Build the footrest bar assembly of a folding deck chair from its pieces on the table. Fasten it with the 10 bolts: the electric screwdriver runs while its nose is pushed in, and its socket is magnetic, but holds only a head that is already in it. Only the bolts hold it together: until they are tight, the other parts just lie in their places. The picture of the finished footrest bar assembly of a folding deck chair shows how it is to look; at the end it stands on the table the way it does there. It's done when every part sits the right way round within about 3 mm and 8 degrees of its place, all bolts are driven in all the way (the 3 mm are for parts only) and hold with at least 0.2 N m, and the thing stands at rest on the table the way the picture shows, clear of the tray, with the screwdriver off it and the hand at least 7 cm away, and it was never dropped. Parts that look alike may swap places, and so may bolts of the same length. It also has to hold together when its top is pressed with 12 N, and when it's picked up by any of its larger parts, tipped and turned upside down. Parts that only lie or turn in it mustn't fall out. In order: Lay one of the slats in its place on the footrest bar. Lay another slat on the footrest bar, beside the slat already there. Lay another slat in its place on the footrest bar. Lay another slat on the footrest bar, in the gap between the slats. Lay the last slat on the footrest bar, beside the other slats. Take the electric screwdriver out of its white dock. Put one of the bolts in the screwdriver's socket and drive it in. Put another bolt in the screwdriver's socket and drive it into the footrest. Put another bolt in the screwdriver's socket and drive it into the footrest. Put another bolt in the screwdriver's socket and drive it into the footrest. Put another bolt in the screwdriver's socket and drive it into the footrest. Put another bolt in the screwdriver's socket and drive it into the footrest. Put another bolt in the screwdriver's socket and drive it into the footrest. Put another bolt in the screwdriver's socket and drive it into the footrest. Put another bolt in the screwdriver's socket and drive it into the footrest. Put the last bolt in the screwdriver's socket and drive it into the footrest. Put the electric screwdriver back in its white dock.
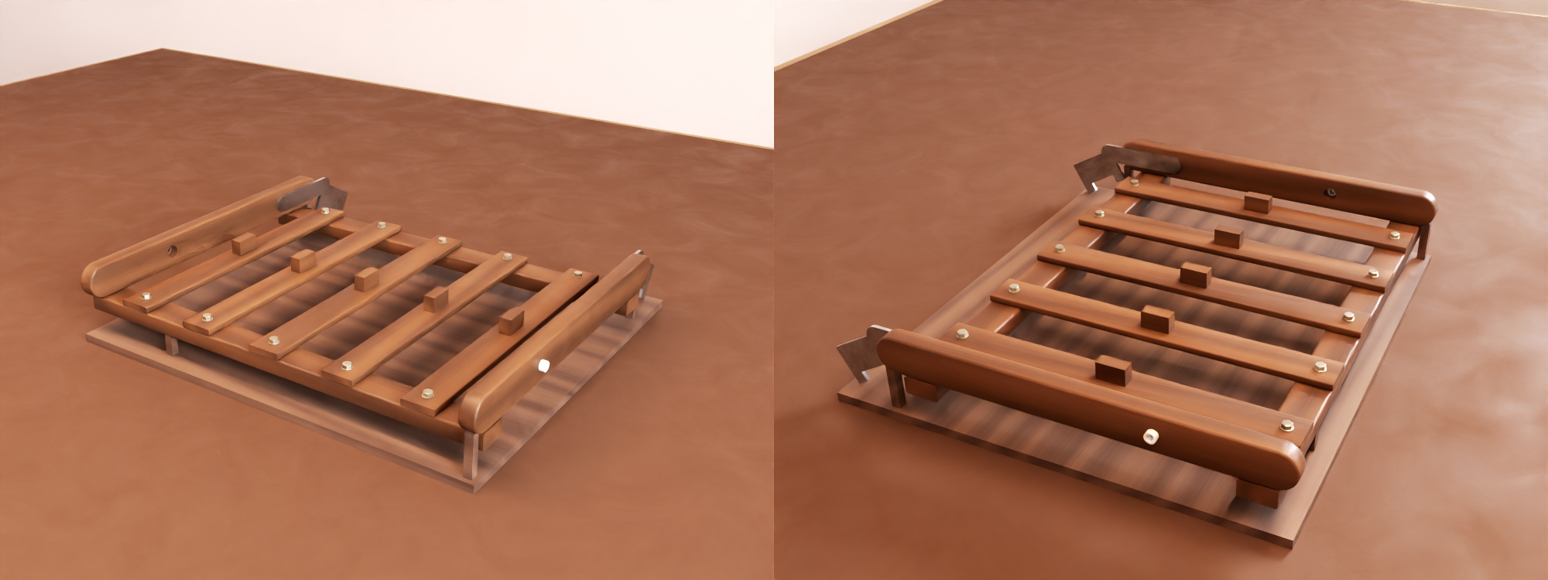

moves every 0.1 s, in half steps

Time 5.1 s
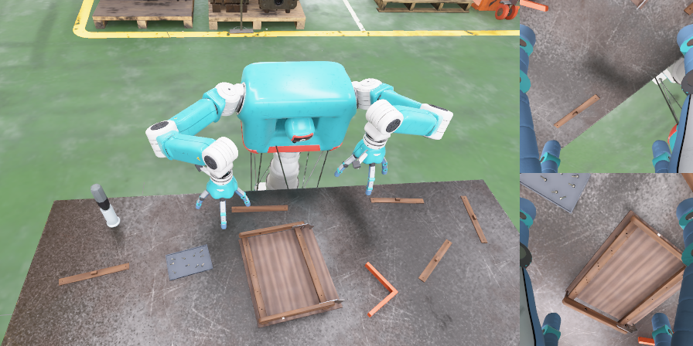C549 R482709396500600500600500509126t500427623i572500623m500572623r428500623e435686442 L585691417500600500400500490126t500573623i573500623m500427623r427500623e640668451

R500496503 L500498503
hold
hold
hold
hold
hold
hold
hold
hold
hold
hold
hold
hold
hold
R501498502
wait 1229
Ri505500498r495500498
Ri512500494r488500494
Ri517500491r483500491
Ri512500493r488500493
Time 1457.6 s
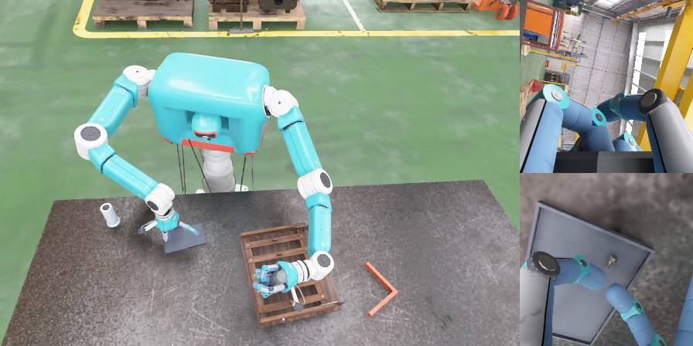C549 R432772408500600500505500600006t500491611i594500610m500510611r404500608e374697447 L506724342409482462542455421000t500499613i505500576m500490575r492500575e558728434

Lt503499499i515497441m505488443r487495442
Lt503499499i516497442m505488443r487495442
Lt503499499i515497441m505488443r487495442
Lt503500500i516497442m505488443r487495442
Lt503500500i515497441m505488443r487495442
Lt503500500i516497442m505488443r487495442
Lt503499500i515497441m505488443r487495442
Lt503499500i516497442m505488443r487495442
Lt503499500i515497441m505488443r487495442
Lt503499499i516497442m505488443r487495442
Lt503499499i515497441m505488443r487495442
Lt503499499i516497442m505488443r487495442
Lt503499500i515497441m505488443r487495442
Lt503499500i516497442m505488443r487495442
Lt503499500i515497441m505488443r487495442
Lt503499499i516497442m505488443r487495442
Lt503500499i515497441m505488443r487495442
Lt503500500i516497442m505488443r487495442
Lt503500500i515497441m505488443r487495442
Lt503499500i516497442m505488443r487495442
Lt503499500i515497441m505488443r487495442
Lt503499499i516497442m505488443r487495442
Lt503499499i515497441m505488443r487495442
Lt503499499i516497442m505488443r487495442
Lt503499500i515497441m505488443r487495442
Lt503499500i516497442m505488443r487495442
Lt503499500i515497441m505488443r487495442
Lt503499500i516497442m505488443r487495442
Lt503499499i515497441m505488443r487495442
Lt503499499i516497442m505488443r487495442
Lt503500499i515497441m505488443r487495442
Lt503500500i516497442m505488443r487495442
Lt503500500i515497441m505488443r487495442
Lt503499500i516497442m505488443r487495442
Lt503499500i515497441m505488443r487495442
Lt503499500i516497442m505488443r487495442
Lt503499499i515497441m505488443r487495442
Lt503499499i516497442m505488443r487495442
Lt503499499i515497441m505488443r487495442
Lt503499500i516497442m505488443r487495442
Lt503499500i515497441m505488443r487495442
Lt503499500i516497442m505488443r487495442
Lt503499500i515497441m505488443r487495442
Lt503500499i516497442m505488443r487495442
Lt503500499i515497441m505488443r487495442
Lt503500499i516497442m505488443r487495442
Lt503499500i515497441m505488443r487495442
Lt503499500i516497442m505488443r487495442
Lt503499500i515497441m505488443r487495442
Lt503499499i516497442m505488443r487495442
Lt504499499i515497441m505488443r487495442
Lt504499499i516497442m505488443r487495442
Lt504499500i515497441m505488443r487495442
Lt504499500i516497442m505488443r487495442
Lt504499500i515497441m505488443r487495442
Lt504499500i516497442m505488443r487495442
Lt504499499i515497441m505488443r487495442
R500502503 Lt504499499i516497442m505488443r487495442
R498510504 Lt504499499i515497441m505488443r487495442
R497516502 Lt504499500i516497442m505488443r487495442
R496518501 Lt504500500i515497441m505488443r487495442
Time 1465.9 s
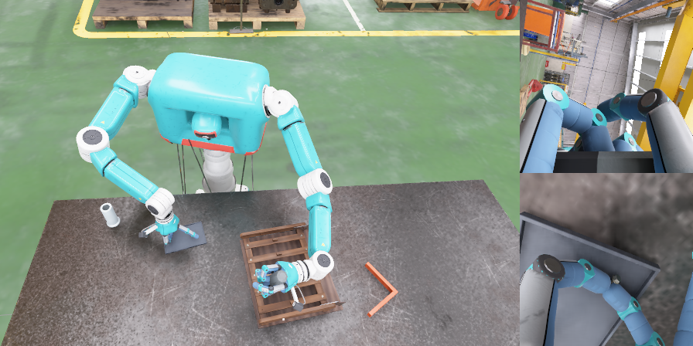C549 R431778408500600499505501600000t500494610i593500611m500506610r406500610e374701447 L506724342409482462542455421000t500499613i505500576m500490575r492500575e558728434

Rr502500502 Lt504499500i516497442m505488443r487495442
Rt500504498i500500499m500494497r502500502 Lt504499500i515497441m505488443r487495442
Ri499500500m500494496r503500502 Lt504499500i516497442m505488443r487495442
R500498503t500505497i498500501m500493495r504500503 Lt504499500i515497441m505488443r487495442
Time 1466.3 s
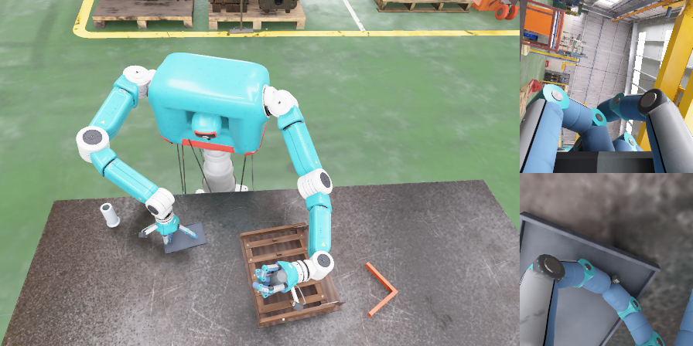C549 R431778408500600499505501600000t500494611i591500612m500506610r408500612e374701447 L506724342409482462542455421000t500499613i505500576m500490575r492500575e558728434

R500494503t500506496i495500503m500492494r505500503 Lt504499499i516497442m505488443r487495442
R498488501i496500503m500491494r504500503 Lt503500499i515497441m505488443r487495442
R500478500t500506495i496500503m500490492 Lt503500499i516497442m505488443r487495442
R501474502t500507495i497500502m500489492r503500502 Lt503500500i515497441m505488443r487495442
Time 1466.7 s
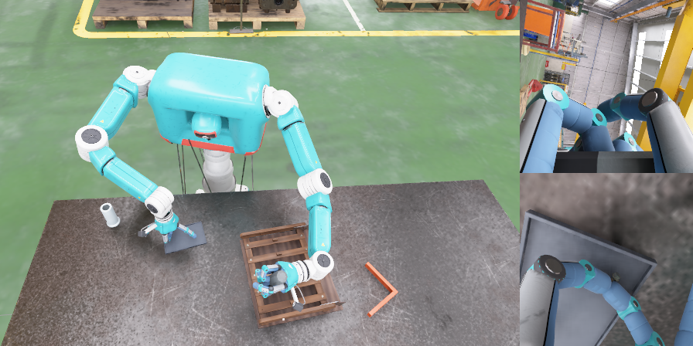C549 R431775408500600500505500600000t500495611i587500615m500506611r412500614e374700447 L506724342409482462542455421000t500500613i505500576m500490575r492500575e558728434

R501478502t500507494i496500503m500488490r504500503 Lt503499500i516497442m505488443r487495442
R501486502i495500503r504500503 Lt504499500i515497441m505488443r487495442
Rt500508493i495500503m500487489r504500503 Lt504499500i516497442m505488443r487495442
Ri495500503m500486488r505500503 Lt504499499i515497441m505488443r487495442
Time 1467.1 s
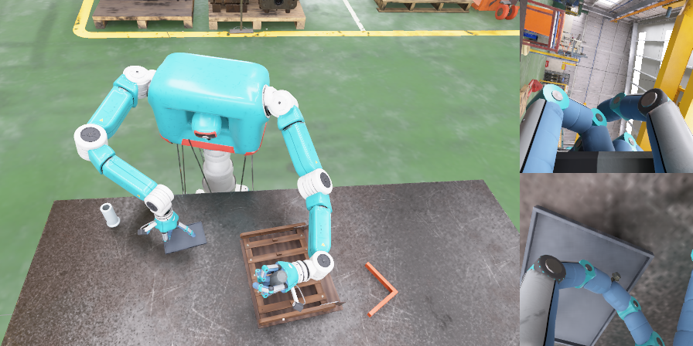C549 R431773408500600500505500600000t500495611i582500619m500506611r416500618e373698447 L506724342409482462542455421000t500500613i505500576m500490575r492500575e558728434

R500496503t500509492i496500502m500485487r506500503 Lt504499499i516497442m505488443r487495442
Ri496500502r505500503 Lt504499499i515497441m505488443r487495442
Rt500510492i496500502m500484486r505500502 Lt504499500i516497442m505488443r487495442
Rr504500502 Lt504499500i515497441m505488443r487495442
